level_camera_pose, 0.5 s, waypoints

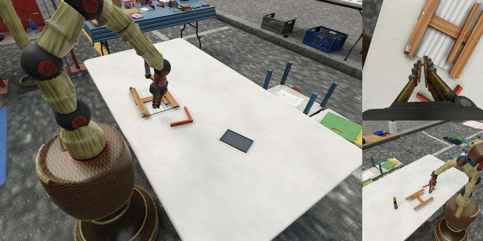R -152 738 938, -22 96 19, 60 -2 80, 6. Base. Camera 814, 0 68 74, 100 1 0
R462684484478596519560498580006 B500500500

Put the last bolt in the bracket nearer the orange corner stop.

R441686485510600498546497589000
